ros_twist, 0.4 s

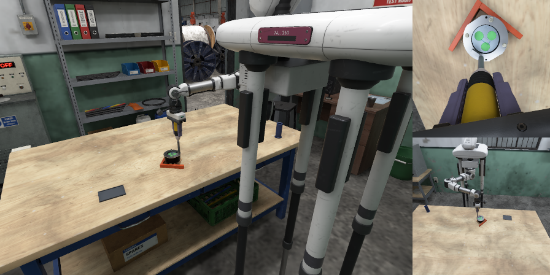R 676 128 178, 0 -1 -100, 99 11 0, 33. Base. Camera -361 636 678, 75 -50 -42, -56 -83 -2

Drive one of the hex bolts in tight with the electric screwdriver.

twist: {linear: {x: 0.000, y: -0.001, z: -0.003}, angular: {x: 0.00, y: 0.00, z: 0.00}}
gripper: {position: 0.000}
cmd_vel: {linear: {x: 0.000, y: 0.000}, angular: {z: 0.000}}
